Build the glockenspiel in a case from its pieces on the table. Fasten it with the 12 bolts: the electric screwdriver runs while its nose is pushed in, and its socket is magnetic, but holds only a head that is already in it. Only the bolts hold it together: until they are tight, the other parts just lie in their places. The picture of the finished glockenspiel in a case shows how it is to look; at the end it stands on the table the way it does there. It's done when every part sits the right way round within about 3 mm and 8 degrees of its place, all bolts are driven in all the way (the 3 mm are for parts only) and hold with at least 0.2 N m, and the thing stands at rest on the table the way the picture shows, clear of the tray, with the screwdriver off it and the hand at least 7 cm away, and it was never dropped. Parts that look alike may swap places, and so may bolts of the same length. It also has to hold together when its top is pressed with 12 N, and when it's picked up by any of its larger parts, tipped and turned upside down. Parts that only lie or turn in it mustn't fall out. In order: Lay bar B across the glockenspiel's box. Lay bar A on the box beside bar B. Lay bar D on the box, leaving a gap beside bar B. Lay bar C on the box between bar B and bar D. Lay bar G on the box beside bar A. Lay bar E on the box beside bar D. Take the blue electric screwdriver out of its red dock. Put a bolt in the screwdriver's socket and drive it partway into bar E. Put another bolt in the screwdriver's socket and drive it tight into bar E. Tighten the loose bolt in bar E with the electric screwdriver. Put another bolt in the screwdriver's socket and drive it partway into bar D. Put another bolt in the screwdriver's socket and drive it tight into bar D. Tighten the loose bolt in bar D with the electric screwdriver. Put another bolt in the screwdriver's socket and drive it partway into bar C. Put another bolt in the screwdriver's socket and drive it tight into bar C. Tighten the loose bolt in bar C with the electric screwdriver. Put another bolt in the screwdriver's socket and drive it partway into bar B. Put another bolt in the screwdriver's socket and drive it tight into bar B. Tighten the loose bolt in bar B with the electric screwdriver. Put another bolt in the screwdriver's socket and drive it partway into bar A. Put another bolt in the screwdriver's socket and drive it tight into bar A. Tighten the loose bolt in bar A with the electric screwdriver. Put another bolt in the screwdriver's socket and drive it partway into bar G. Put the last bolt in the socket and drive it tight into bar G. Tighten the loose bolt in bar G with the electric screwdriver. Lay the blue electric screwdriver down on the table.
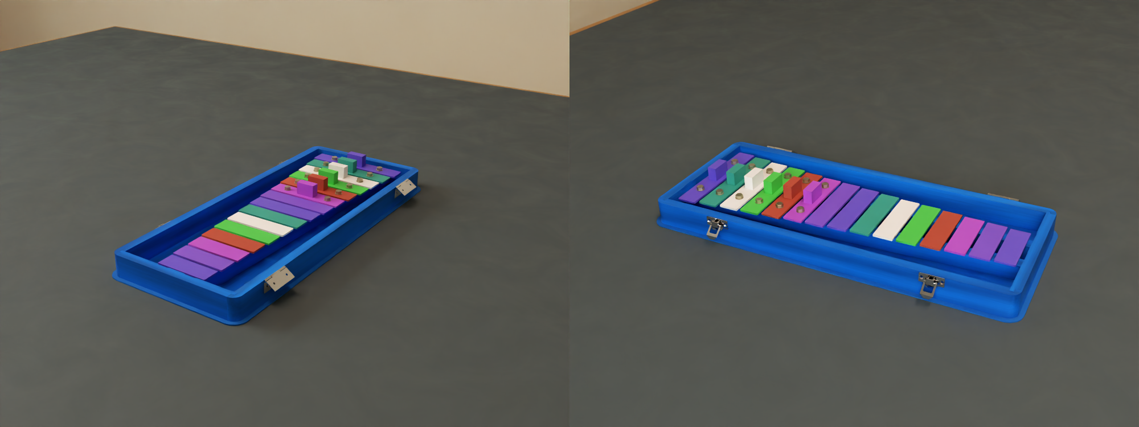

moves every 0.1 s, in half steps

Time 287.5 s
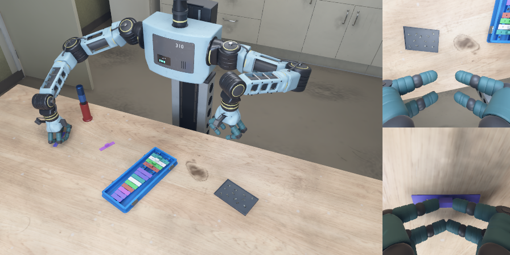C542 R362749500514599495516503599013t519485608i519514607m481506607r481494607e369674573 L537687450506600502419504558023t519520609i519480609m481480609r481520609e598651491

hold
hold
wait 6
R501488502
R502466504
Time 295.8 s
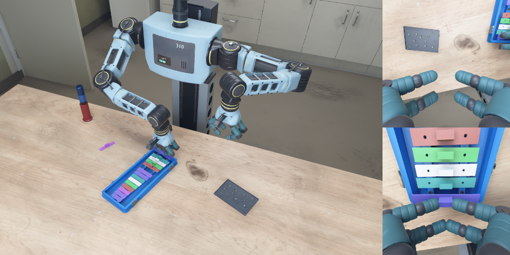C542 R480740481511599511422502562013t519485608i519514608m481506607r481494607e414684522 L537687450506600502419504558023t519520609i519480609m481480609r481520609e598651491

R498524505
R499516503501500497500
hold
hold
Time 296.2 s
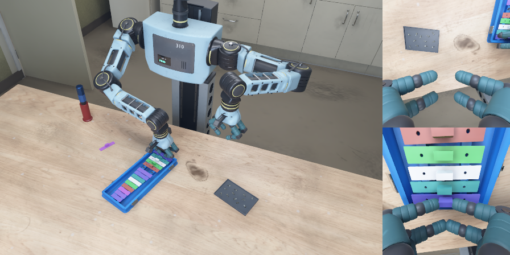C542 R479744481513598512422503562013t519485608i519514608m481506607r481494607e414685522 L537687450506600502419504558023t519520609i519480609m481480609r481520609e598651491

hold
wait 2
Re498492496
hold
hold
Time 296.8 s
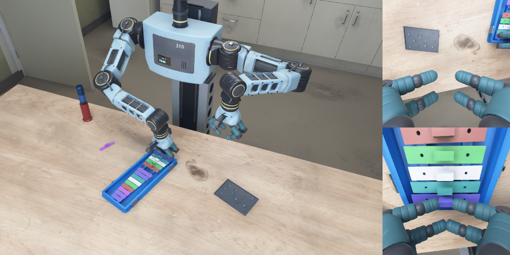C542 R479744481514598512422503562013t519485608i519514608m481506607r481494607e414685522 L537687450506600502419504558023t519520609i519480609m481480609r481520609e598651491

hold
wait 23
R499500503
R499502503500498500500
R499504503
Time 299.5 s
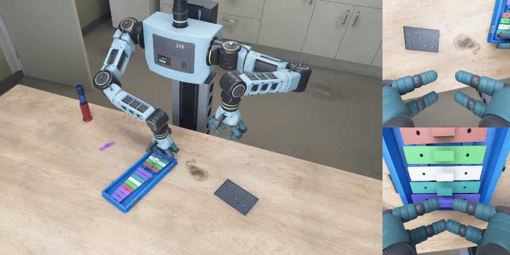C542 R479744481513598513422503562013t519485608i519514608m481506607r481494607e414685522 L537687450506600502419504558023t519520609i519480609m481480609r481520609e598651491

hold
hold
hold
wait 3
Re500492496
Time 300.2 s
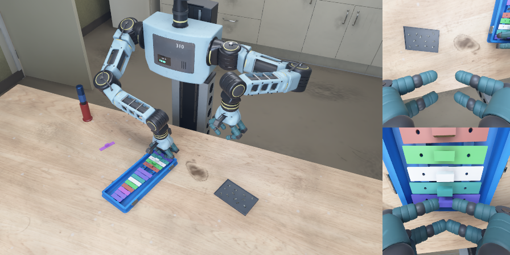C542 R479744481513598513421503562013t519485608i519514608m481506607r481494607e414685522 L537687450506600502419504558023t519520609i519480609m481480609r481520609e598651491

hold
hold
hold
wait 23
R501498502500498500500
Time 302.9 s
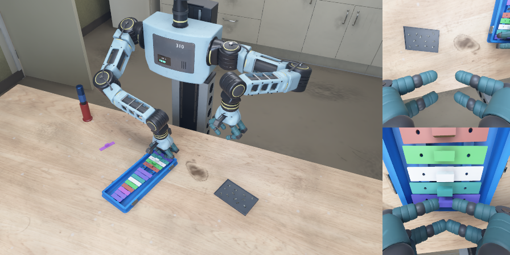C542 R479744481513598513421503562013t519485608i519514608m481506607r481494607e414684522 L537687450506600502419504558023t519520609i519480609m481480609r481520609e598651491

R502496504
R500498504
R499500503500498500500
hold
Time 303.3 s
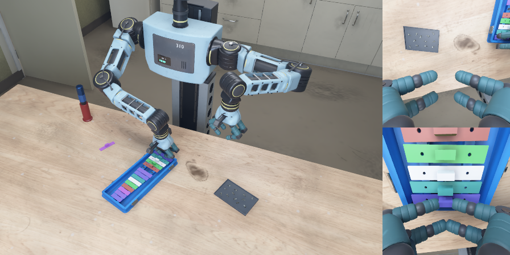C542 R480744481513598513421502561013t519485608i519514608m481506607r481494607e414684521 L537687450506600502419504558023t519520609i519480609m481480609r481520609e598651491

hold
R499498503
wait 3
Re498494496
hold
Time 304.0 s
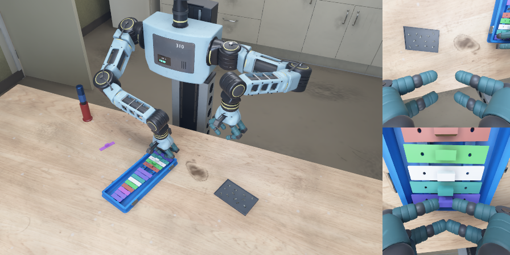C542 R480744481513598513420502561013t519485608i519514608m481506607r481494607e414683521 L537687450506600502419504558023t519520609i519480609m481480609r481520609e598651491

hold
hold
hold
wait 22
R501498502500504500500
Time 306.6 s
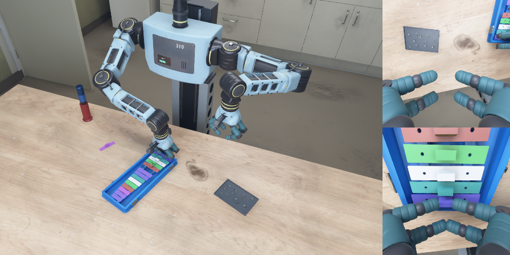C542 R480744481513598513421502561013t519485608i519514608m481506607r481494607e414683521 L537687450506600502419504558023t519520609i519480609m481480609r481520609e598651491

hold
R501498502500504500500
R499500503
hold
hold
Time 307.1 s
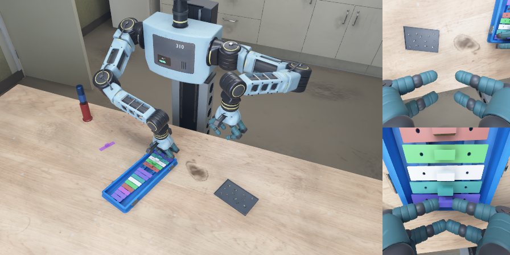C542 R480744481513598513422502562013t519485608i519514608m481506607r481494607e414683521 L537687450506600502419504558023t519520609i519480609m481480609r481520609e598651491

hold
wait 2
Re498492496
hold
hold
